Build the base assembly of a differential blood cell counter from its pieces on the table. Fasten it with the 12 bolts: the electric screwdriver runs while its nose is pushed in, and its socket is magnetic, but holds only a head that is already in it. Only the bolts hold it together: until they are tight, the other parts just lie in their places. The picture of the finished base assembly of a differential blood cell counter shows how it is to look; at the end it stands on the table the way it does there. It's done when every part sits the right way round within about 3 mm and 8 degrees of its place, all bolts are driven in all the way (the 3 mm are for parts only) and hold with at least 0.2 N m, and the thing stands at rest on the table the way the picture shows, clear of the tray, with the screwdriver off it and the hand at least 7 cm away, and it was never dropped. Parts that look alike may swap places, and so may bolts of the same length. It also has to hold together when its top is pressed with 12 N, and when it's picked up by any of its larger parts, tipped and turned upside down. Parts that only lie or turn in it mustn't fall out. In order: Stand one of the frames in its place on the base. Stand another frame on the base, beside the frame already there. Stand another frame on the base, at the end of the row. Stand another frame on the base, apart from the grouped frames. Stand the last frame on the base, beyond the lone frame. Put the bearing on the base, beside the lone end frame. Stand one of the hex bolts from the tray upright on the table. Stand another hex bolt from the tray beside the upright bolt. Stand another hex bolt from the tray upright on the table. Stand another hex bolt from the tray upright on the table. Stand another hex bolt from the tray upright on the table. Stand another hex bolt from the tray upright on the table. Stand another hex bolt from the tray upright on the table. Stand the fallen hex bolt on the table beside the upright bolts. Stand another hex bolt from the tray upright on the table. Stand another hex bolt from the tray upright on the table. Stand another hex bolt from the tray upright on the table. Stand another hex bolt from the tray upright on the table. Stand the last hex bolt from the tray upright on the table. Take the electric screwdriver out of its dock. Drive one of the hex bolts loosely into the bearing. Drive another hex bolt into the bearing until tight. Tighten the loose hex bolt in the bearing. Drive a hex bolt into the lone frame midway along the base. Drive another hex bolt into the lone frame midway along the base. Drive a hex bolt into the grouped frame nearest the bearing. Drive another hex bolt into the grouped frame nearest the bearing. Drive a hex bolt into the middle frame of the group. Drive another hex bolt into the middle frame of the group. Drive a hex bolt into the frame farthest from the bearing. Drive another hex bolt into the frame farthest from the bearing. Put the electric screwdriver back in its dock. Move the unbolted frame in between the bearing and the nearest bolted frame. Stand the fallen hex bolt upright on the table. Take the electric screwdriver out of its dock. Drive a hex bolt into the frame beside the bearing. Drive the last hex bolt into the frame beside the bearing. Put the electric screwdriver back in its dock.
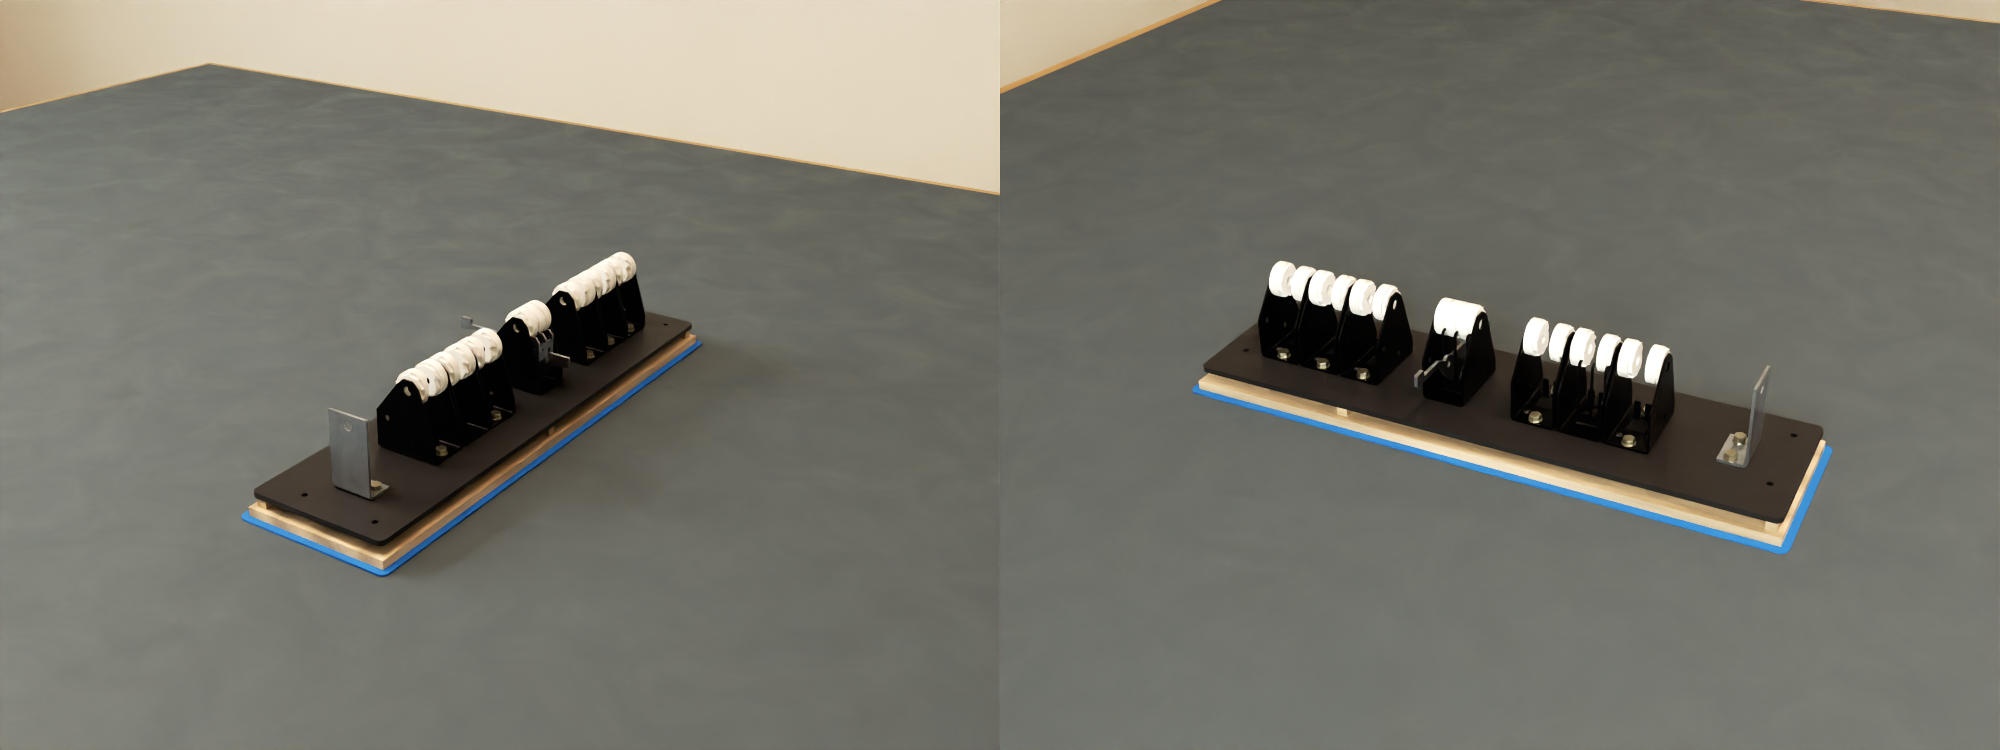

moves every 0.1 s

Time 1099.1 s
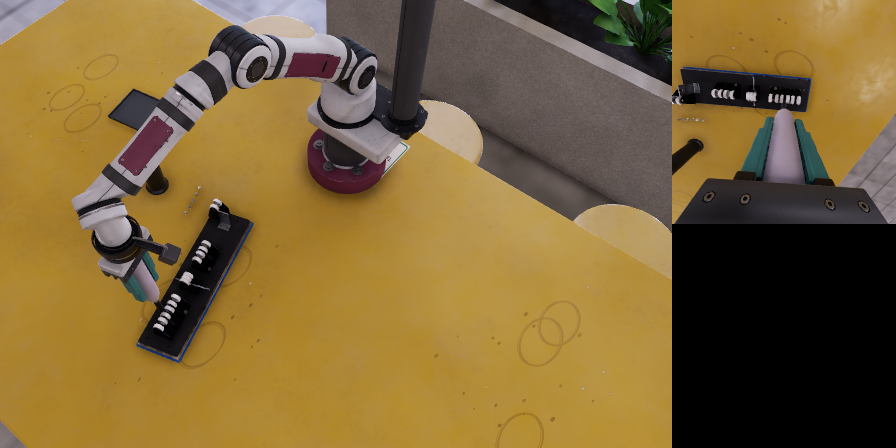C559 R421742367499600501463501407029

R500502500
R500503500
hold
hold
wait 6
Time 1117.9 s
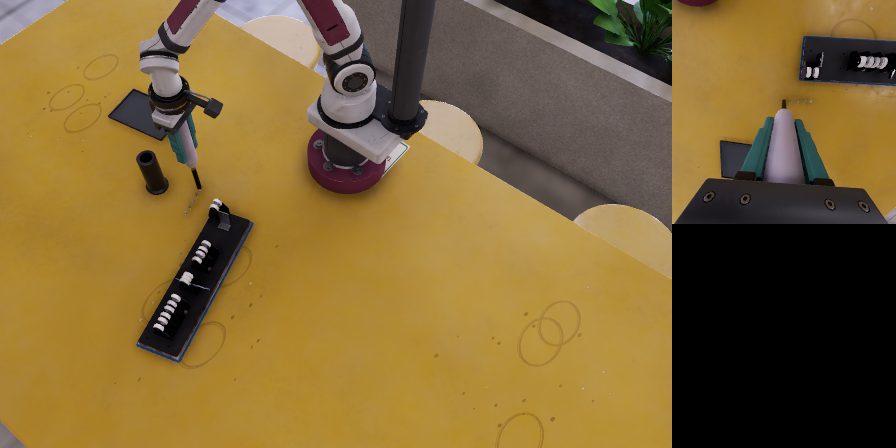C559 R429746442498600502460501408029

R500499499
R499496500
R498491499
R496485496
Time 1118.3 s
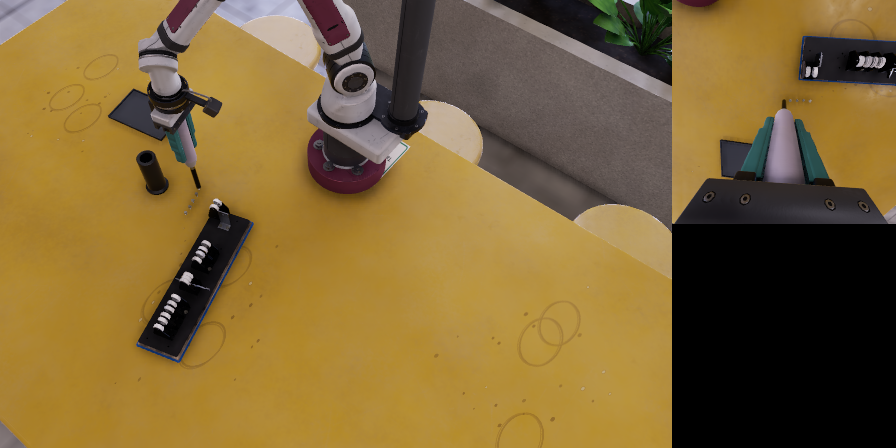C559 R428744442498600502460501408029

R494479490
R489476478500499500500
R484475467
R483476460
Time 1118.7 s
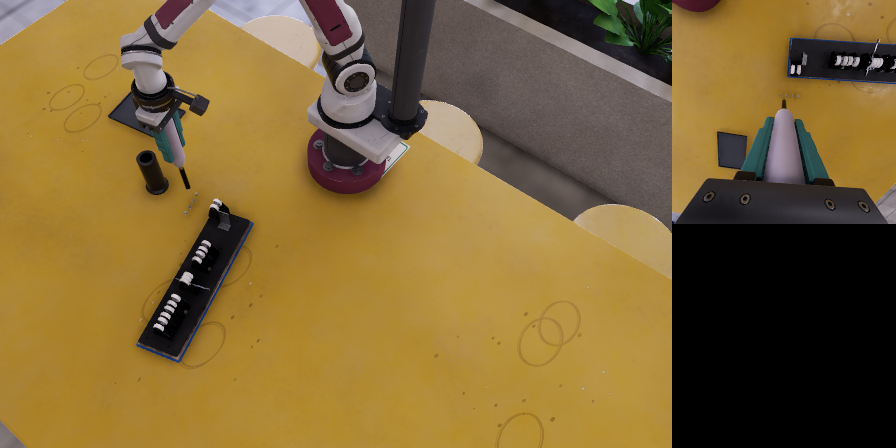C559 R424735434498600503460502408029

R484478457499499500500
R486481454
R488484451499499500500
R491488449499499500500
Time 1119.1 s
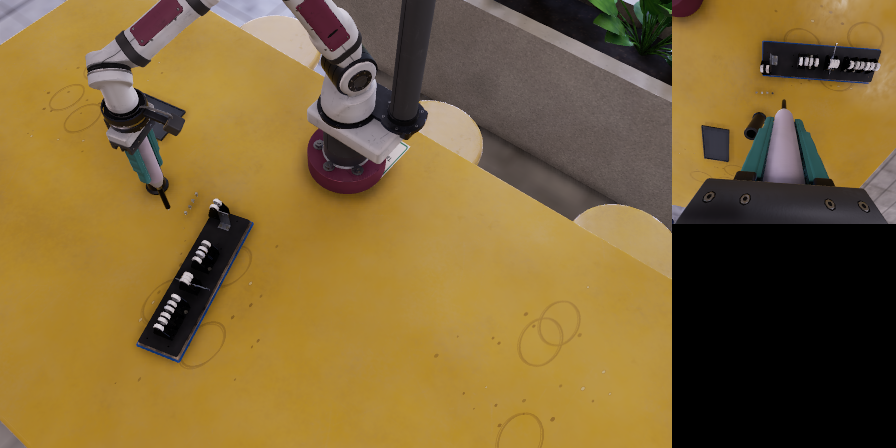C559 R418727415498600503461502408029

R494491447
R499495446499499500500
R504497445
R508501447
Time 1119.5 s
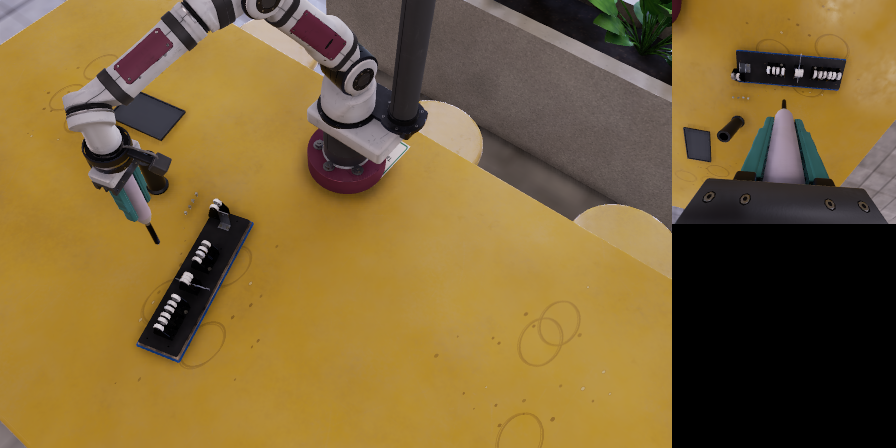C559 R418724394499600503462502407029

R511504448498500500500
R514508450
R516511452
R516514460498499499500
